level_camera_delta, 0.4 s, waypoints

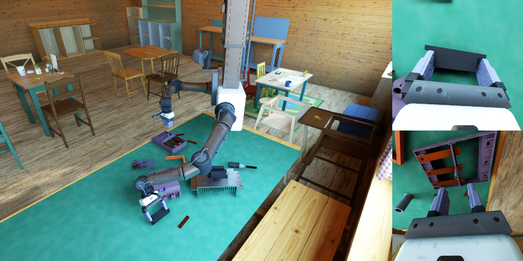R -201 849 1457, 0 100 0, -75 0 66, 40. L -198 1001 805, 45 79 -43, -69 0 -73, 88. Base. Camera 1024, 0 53 85, 100 0 0

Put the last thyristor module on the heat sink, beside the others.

R500500500 L500491500500500500490 B500500500
